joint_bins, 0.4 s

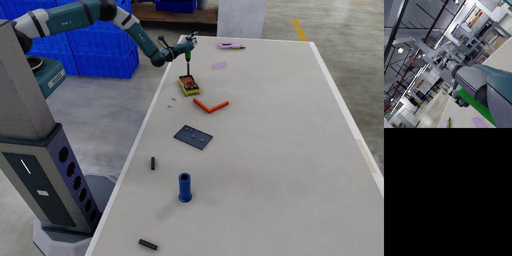R joints 45 77 71 -65 91, 636 -535 992, 98 -14 11, -15 -99 5, 0, tips 67 95 79, 22 45 78, 5 45 77. Torso joints 710. Base. Camera -722 -729 1551, 74 10 -66, 13 -99 0

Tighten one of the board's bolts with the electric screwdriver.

128 131 125 128 128 0 128 128 128 128 128 128 128 128 128 128 128 128 128
